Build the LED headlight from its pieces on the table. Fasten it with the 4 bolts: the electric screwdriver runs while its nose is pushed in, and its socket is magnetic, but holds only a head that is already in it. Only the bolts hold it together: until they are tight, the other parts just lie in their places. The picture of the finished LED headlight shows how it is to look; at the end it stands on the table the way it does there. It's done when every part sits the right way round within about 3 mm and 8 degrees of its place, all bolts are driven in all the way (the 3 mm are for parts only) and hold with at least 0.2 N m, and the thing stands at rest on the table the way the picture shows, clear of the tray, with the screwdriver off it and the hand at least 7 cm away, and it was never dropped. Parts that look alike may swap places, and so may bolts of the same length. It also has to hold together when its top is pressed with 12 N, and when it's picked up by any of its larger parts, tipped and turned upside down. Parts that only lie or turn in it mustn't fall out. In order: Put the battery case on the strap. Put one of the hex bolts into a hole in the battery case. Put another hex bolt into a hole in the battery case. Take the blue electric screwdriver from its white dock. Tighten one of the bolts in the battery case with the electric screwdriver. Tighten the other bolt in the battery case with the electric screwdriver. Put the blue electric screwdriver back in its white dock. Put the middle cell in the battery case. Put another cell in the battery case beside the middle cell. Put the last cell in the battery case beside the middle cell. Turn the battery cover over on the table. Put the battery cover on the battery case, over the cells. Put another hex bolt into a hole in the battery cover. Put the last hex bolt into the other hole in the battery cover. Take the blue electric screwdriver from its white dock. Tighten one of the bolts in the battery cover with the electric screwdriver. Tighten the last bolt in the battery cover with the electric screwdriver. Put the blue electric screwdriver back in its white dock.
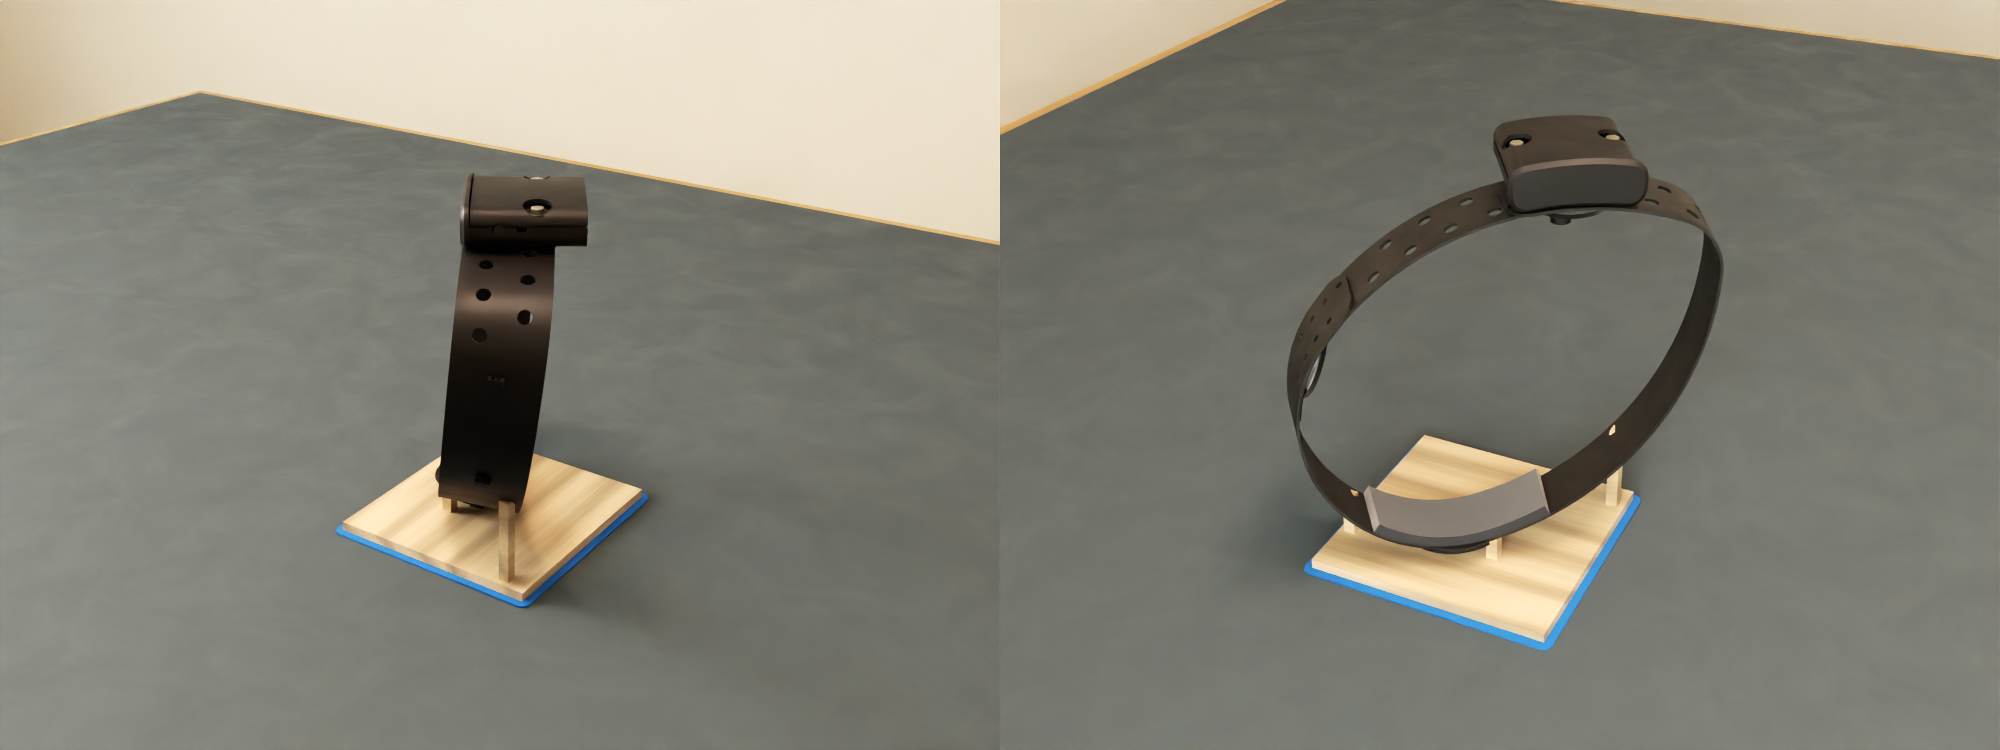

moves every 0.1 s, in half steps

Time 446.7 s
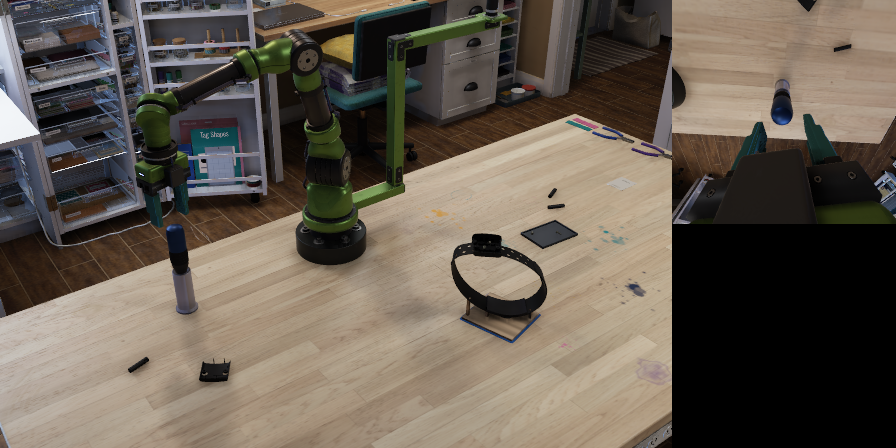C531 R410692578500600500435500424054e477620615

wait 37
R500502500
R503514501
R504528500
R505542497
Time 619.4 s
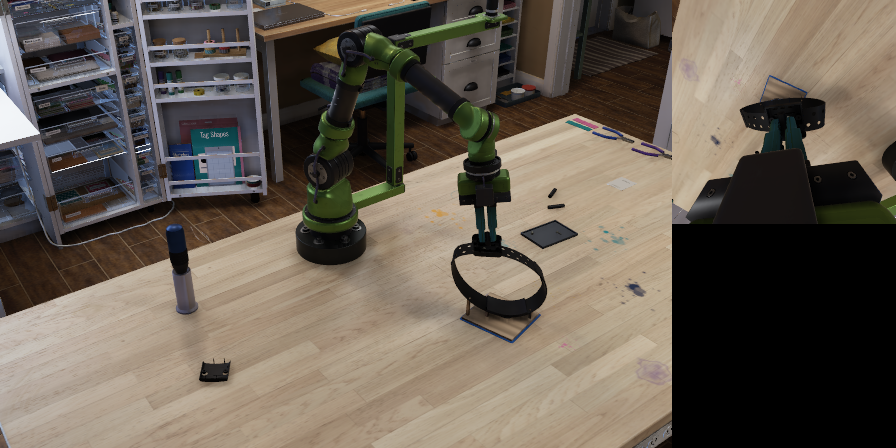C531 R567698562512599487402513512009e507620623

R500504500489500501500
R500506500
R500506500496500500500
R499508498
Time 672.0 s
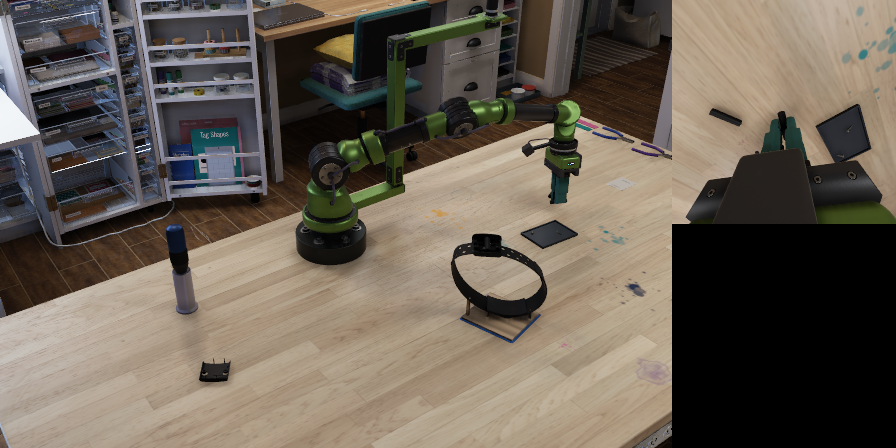C531 R633741673502599489520489403009e562671649

R484472457500490504500
R479466443500486504500
R476458432499484507500
R475452421500482509500
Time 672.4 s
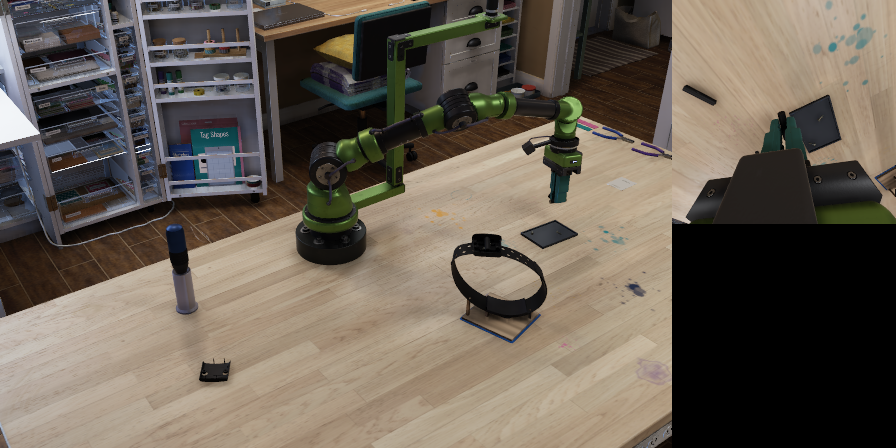C531 R629734661499599488529489405009e559661638

R474452419500482509500
R474452417502482508500
R472454418502480508500
R471454416501480506500
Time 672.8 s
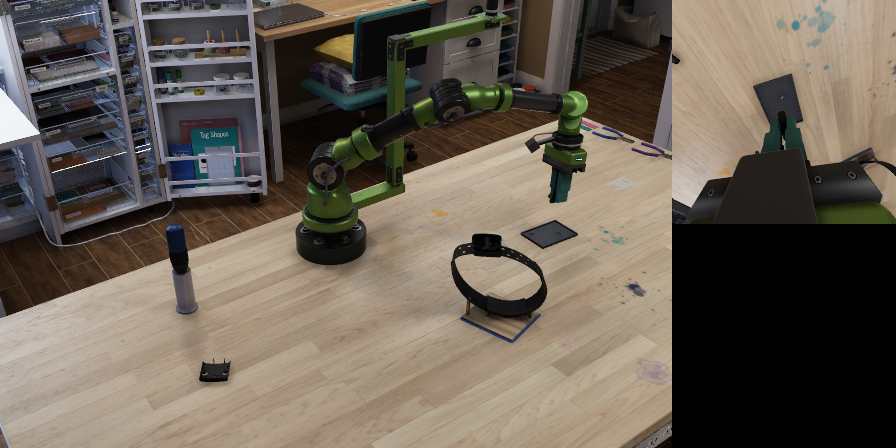C531 R623723643495599489543492410009e553651627

R470456419502480508500
R468456420502480508500
R464458420503480507500
R461458419503478507500
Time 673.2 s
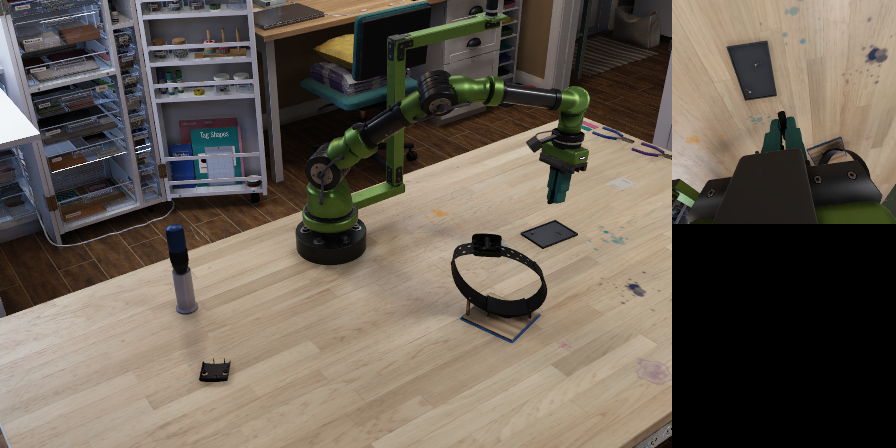C531 R616713625492599490557497418009e545644618

R458458418503478507500
R456458417503478507500
R456462417503478507500
R452464419503478507500
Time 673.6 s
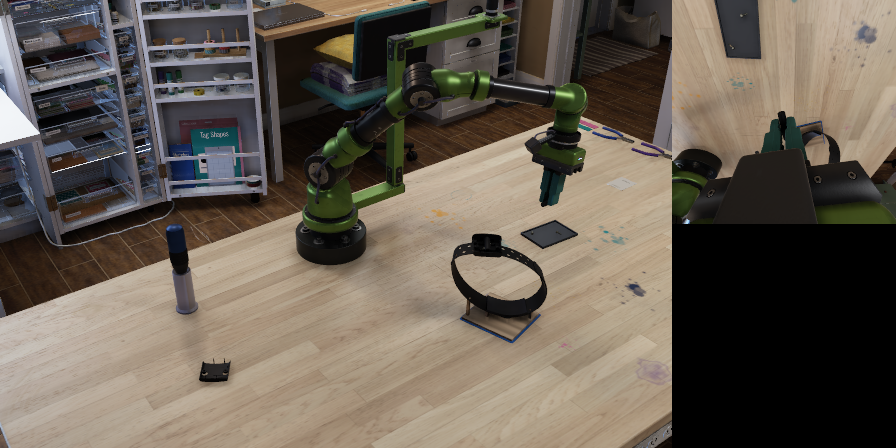C531 R607704607489599492570502429009e536638611

R451466421505478506500
R452466423506476508500
R450468424506476508500
R447470426506474508500e466490474
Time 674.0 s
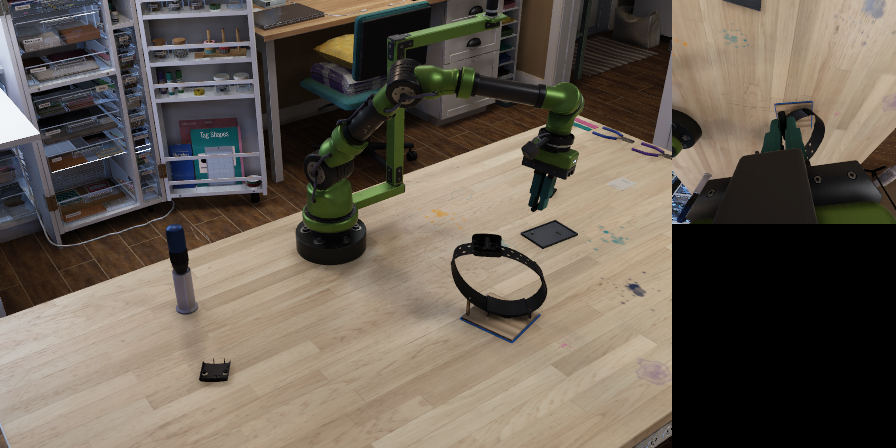C531 R596697590485599494581509442009e528634607

R442474426508472507500
R439480425508472507500
R437486428510472506500
R436492431512470506500
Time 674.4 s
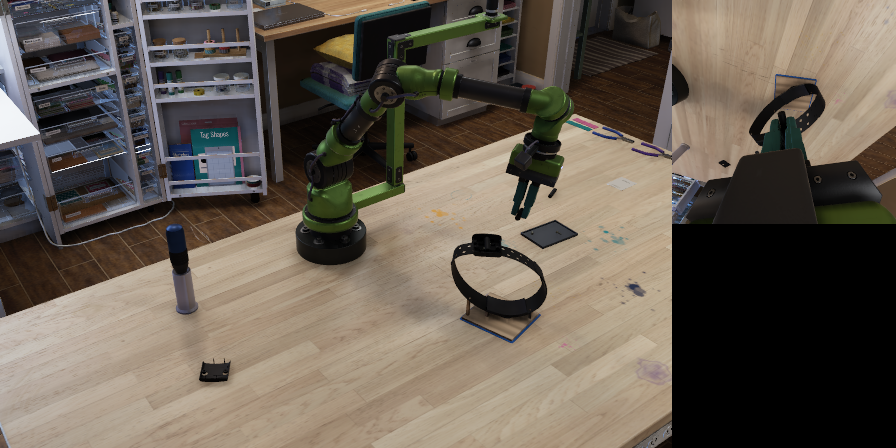C531 R584693576482598497590515459009e520632602

R440502440512470506500
R446512453511472504500
R460518468510476502500e476504478
R474522479508482503500
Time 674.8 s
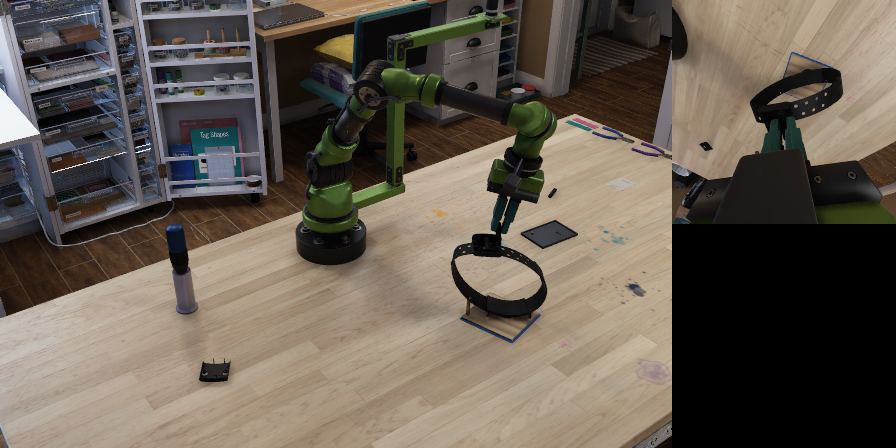C531 R571694564479598502596521483009e514632598

R489516490505490502500
hold
R500500500
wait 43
R500502500
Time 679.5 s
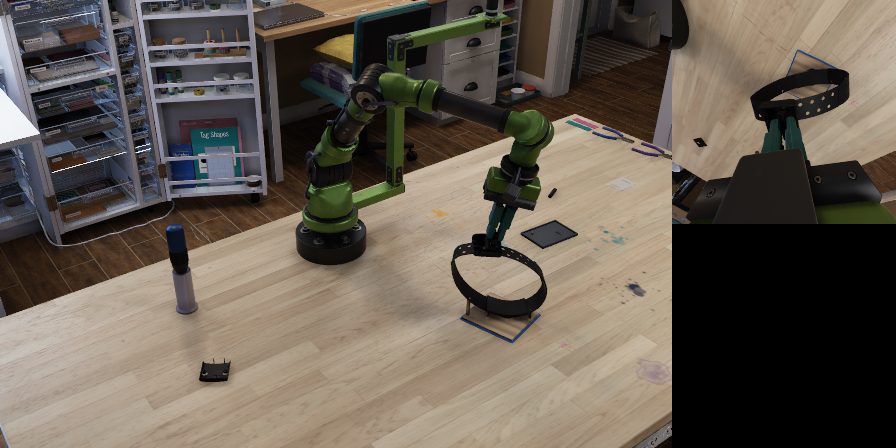C531 R569696562478598503597522488009e513633596

R500508500
R500514500499500503500
R500514500
R500512500
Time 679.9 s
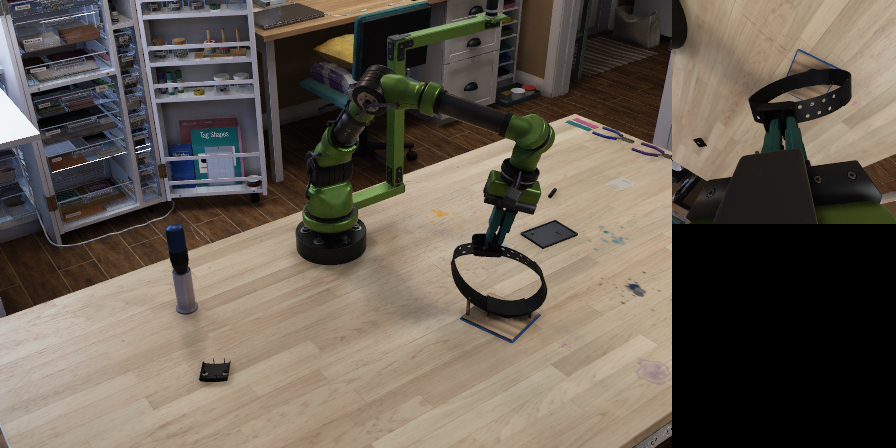C531 R570699562477597503597523488009e514633596

R499510498
R499508498
hold
R500502500
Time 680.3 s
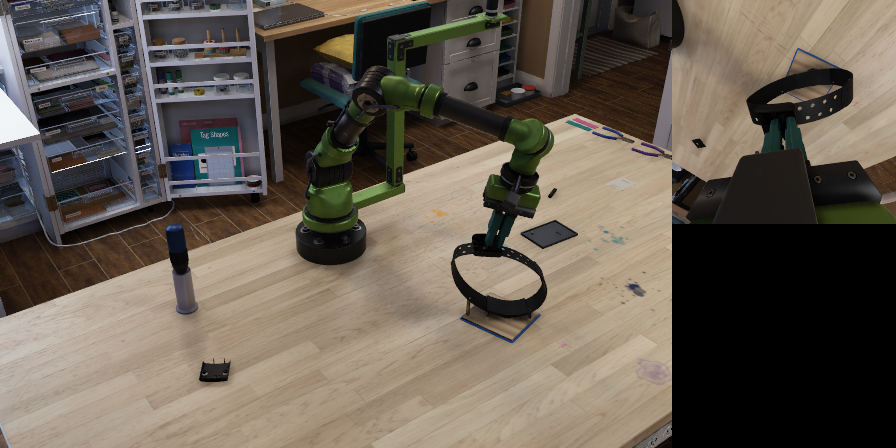C531 R569700562477597503597523487009e514633595

hold
hold
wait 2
Re509494514
hold
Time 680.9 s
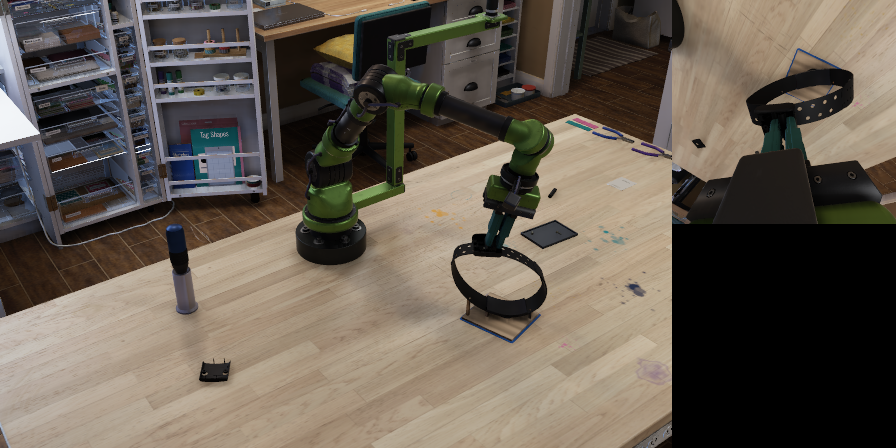C531 R569701562477597503597523488009e514633596

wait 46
R500500500500500500503
hold
hold
hold
hold
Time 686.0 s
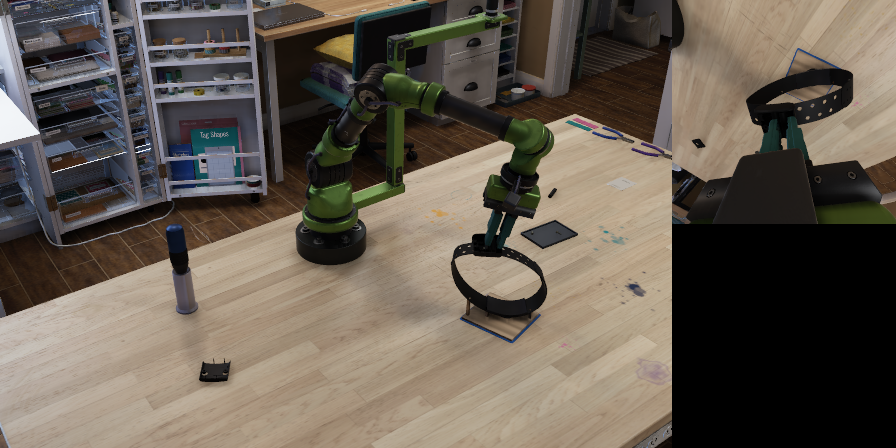C531 R569700562477597503597523488012e515633597

hold
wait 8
R500496500
R502490499500500500515
R503484501
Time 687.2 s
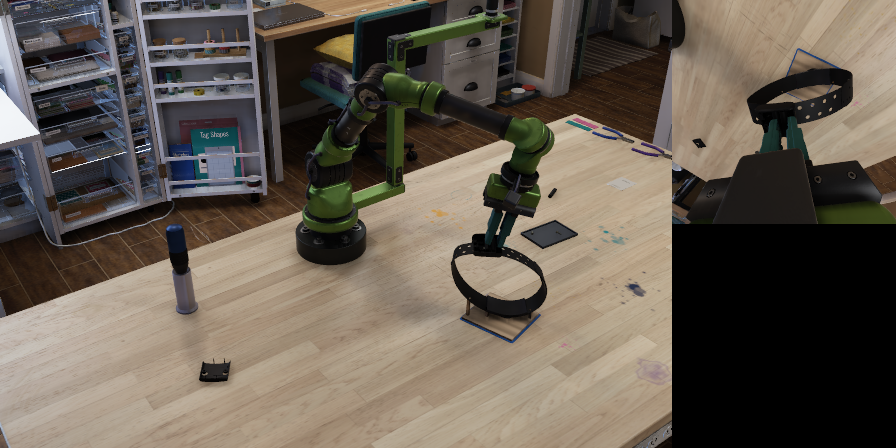C531 R570699562477597503597523487012e515633597

R504480500
R504478500
R504482500
R502488499
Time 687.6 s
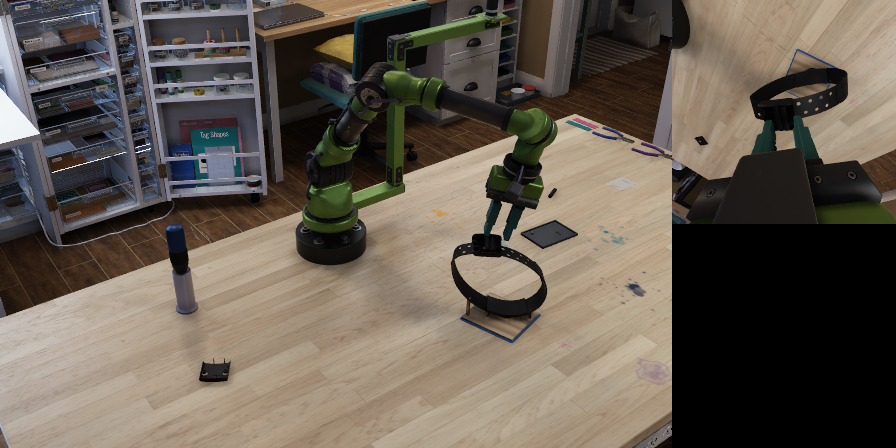C531 R570695562477597503597523488027e515632598

R502496499
hold
hold
hold
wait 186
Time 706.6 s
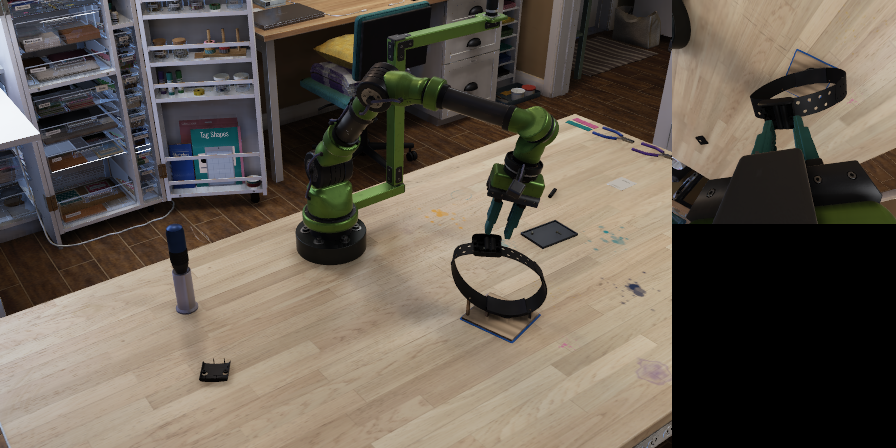C531 R571695562477597503597523488027e516633598

R498502501500500500472
R496506502504500503500
R495512503506500504500
R495514504506502504500
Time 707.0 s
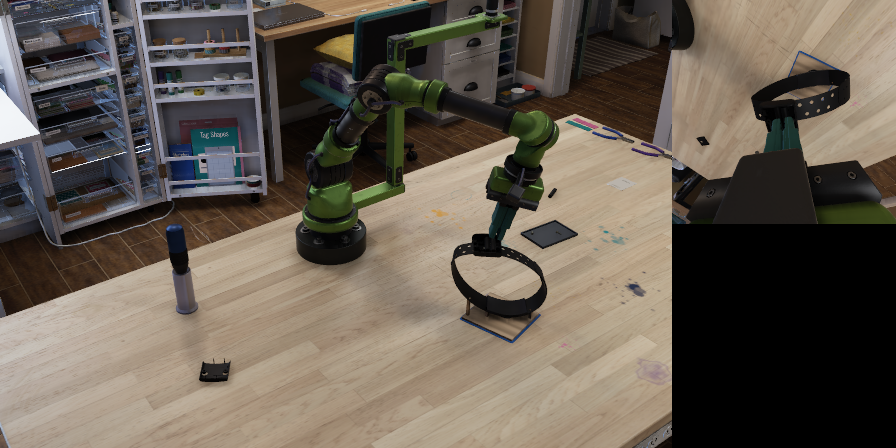C531 R570696562476597505596525488000e516633597

R495514504506502504500
R496512502
R498512501502500504500
R500508500501500502500
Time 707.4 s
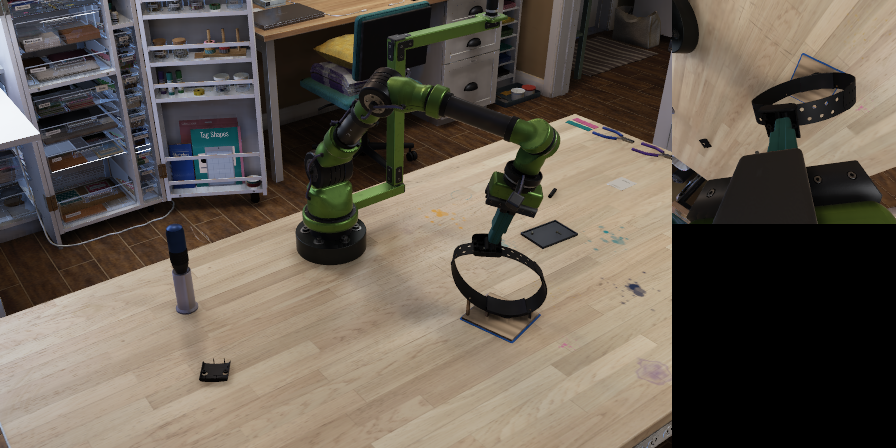C531 R569699563473596508595528488000e517634596

R500506500
R500504500
R500504500
R500506500
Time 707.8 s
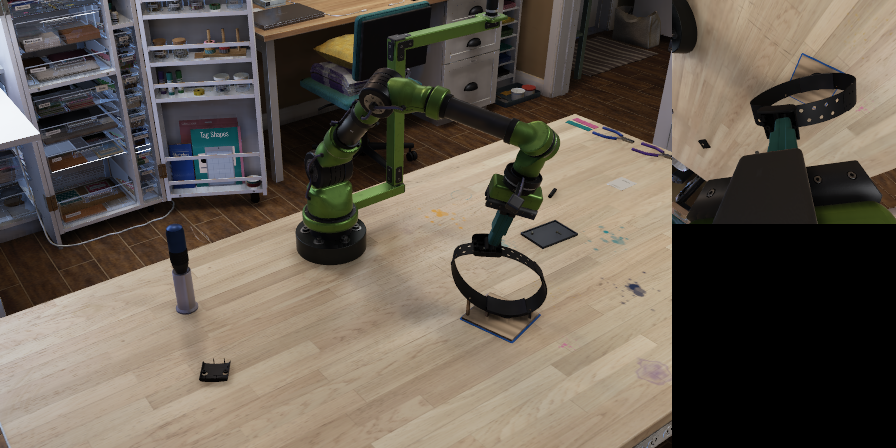C531 R569700563474596508595527488000e517635596

R500506500
hold
hold
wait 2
Re512494516
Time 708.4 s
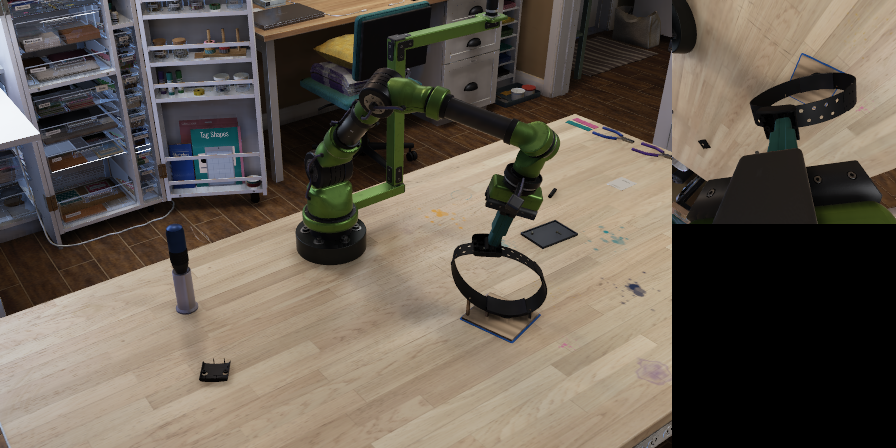C531 R569700563473596508595527488000e517635596

hold
R500504500502498499500
R498504501503494501500
R500504500503492501500
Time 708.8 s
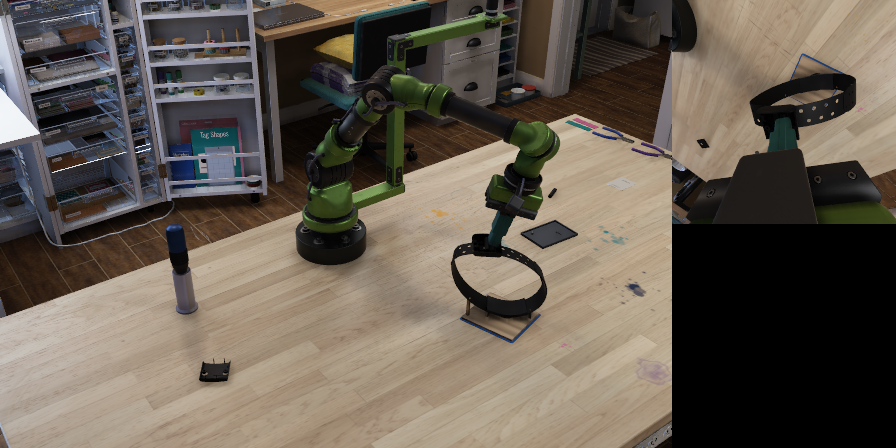C531 R569700563473596508596527490000e519634598

R500504500502494499500
R500504500502496499500
hold
hold
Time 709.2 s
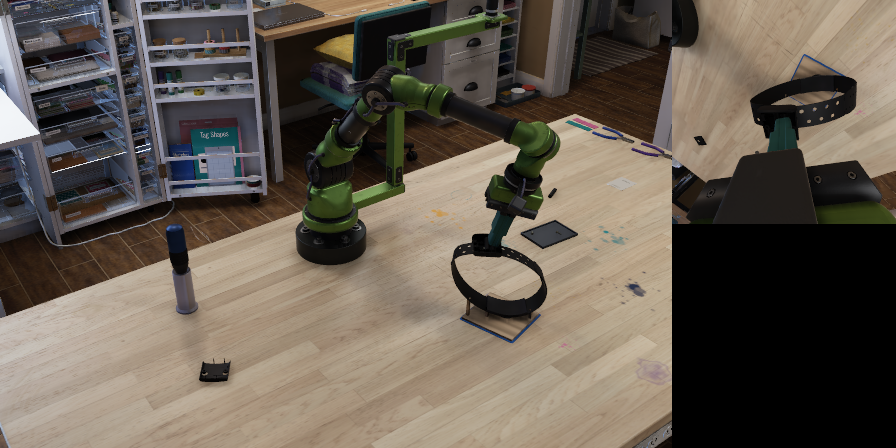C531 R569700563473596508596527493000e518634598

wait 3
R500502500
R500500500
R500498500
R500496500500500500528
R500492500499500498500
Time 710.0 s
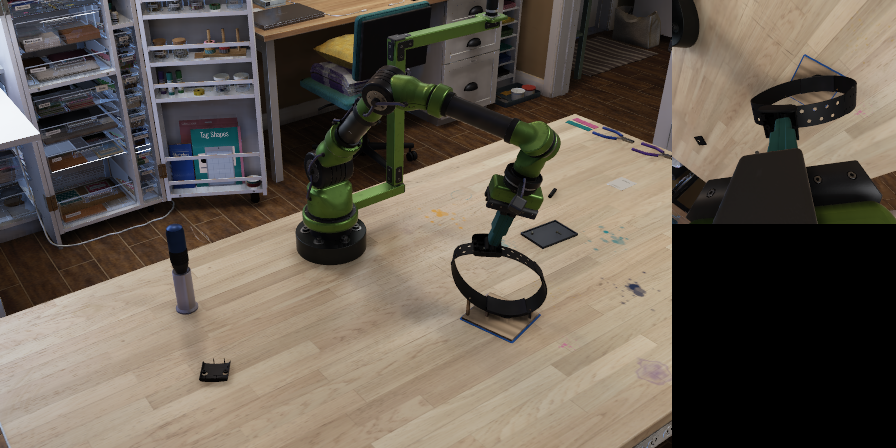C531 R569700563473596508596527493000e519634598

R502488499
R504484498495502498500
R505482497492504497500
R505484497493506495500
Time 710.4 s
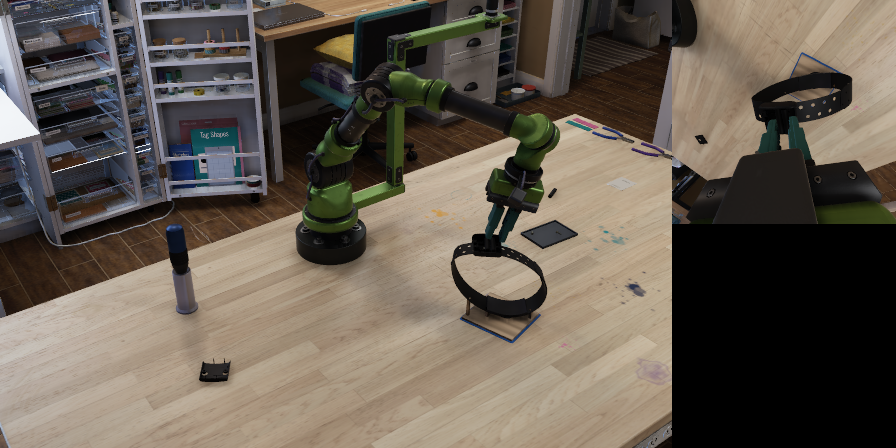C531 R570696562475597505596525491023e518633599

R505486496493506495500
hold
R500496500
hold
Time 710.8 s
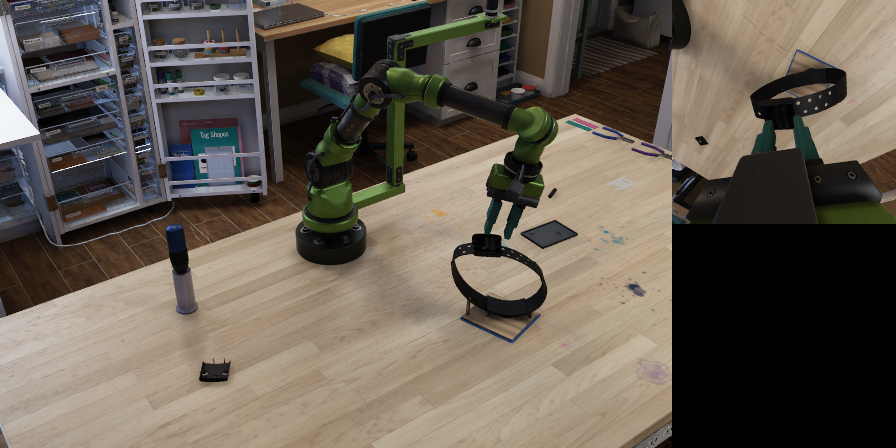C531 R570695562477597503597523488028e517632600

hold
Re508498512
hold
hold
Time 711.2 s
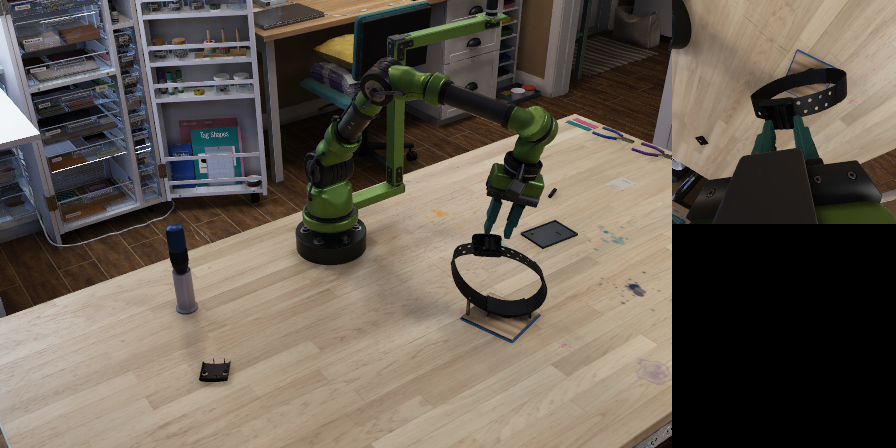C531 R570694562477597503597523488028e518631602

hold
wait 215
R500498500498502501500
R501490506497510499500
R503482516496520497500
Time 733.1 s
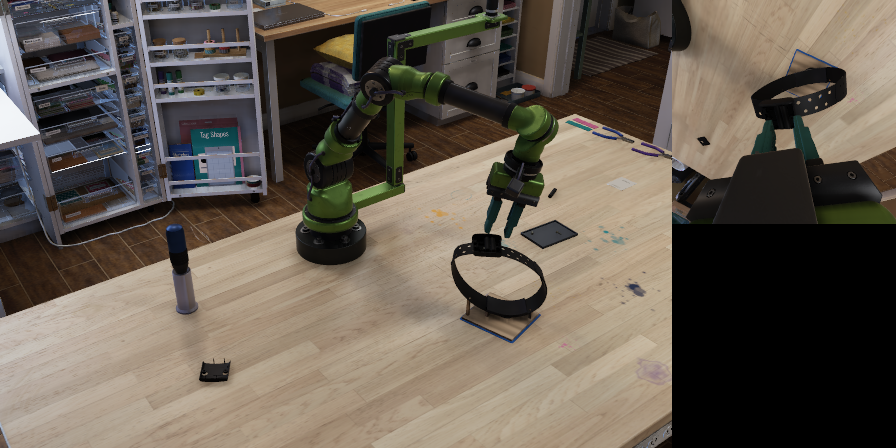C531 R571694563478597503596523484028e518631602

R510476531495532498500
R519474544493542499500
R535478559493550499500
R546486569490554498500
